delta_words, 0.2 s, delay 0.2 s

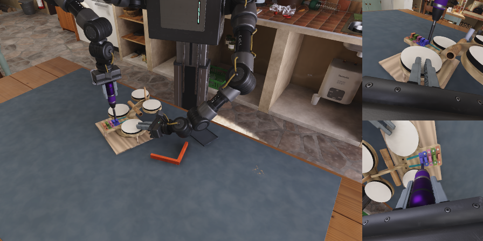R -312 608 955, 0 100 0, -82 0 -58, 35. L -184 733 888, -92 22 33, 34 0 94, 8. Camera 823, 0 62 78, 100 0 0

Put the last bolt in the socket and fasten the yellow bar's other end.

R right 1 up 25 tipaway 0 close 10 L right 1 down 1 tipaway 0 open 1
